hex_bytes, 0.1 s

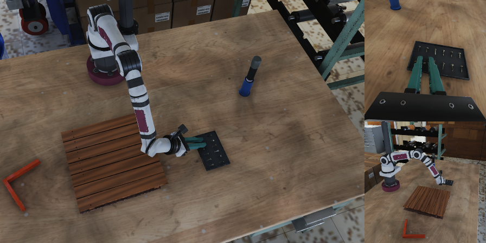R 171 1189 645, 76 53 37, 44 0 -90, 13. Camera 1210, 7 85 52, 100 -8 0

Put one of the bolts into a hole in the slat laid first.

7F27F9810800800800D61
